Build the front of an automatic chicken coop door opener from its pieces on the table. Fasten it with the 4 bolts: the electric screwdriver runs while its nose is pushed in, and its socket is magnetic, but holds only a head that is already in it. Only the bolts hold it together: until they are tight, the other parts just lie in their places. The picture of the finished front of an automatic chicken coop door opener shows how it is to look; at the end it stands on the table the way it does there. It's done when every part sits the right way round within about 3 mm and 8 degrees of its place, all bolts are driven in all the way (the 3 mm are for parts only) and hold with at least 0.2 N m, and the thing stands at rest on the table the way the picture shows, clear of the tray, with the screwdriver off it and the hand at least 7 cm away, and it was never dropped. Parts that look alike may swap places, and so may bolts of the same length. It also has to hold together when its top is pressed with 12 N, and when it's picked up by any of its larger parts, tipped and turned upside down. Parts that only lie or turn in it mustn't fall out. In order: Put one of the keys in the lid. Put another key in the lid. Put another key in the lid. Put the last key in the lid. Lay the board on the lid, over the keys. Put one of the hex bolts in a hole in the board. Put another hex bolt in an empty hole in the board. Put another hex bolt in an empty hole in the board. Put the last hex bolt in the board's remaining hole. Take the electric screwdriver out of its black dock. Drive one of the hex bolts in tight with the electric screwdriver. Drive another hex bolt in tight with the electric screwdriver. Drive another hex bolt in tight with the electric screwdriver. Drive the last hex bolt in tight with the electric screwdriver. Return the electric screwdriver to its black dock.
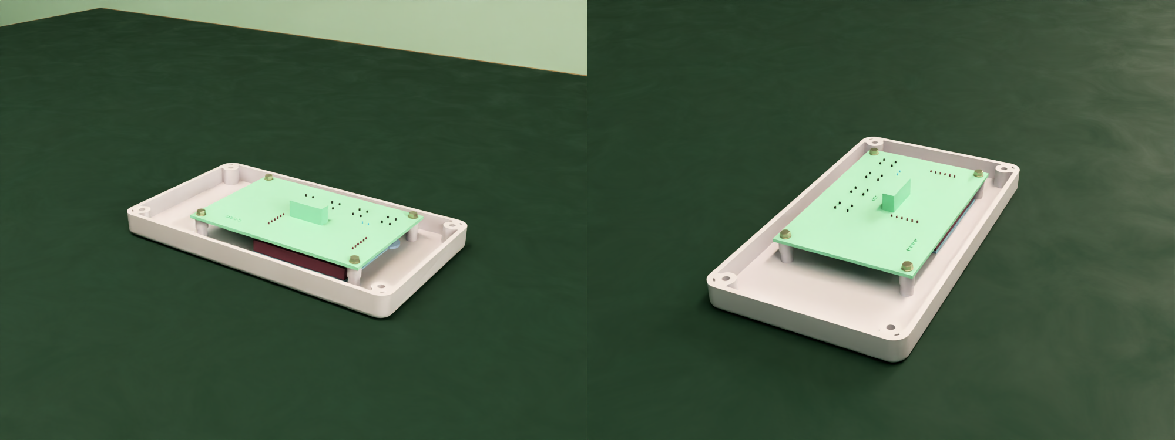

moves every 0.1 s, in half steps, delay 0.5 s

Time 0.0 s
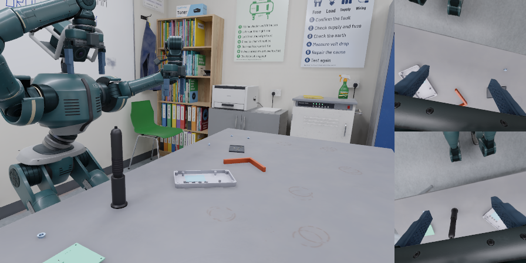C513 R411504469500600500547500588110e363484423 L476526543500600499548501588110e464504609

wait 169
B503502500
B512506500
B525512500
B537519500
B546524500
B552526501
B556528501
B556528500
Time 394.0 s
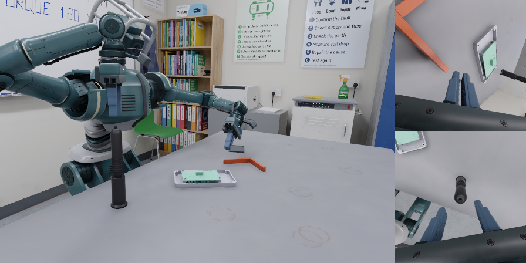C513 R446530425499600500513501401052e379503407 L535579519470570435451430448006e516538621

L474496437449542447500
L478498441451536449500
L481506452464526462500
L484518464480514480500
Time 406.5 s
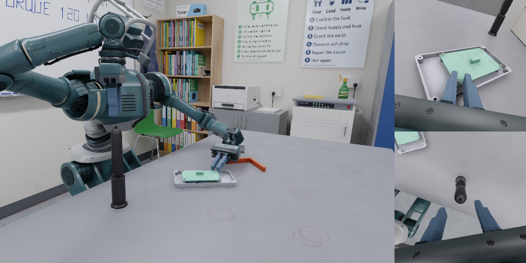C513 R446530425499600500513501401052e379503407 L520588483456538419412500547012e515564597

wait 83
R500506500 L500492498
R500514500 L502478498
R500518500 L500468498
R500516500 L496462498500496498500
R500512500 L485454492502488498500
L471444485504476498500
L462456482506470499500
L460482482506466499500
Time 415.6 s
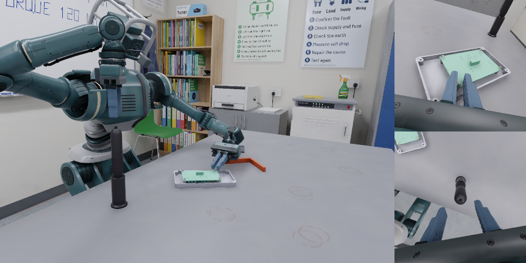C513 R446531425499600500513500401052e378504407 L520586483456538419412500547012e516563597

L459506484504466500500
L461526486502470500500
L467542489502476500500
L479544492500484500500
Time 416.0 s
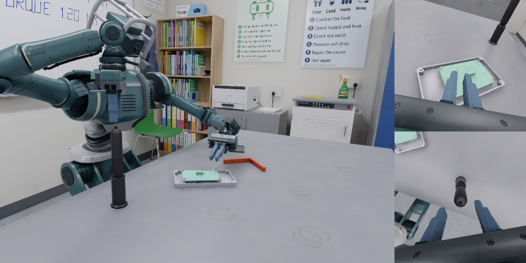C513 R446534425499600500512501401052e378505407 L517576481464540416408501539012e518558600

L492536495500490500500
L498528500
L502522500
hold
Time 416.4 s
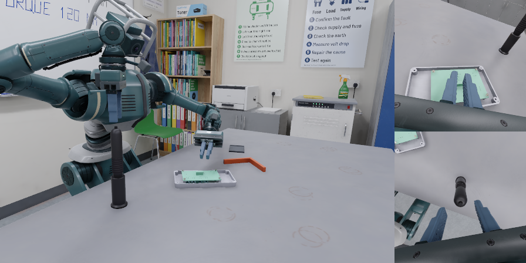C513 R446534425499600500512501401052e378505407 L508576478485543411401501517012e520554602

hold
hold
hold
hold
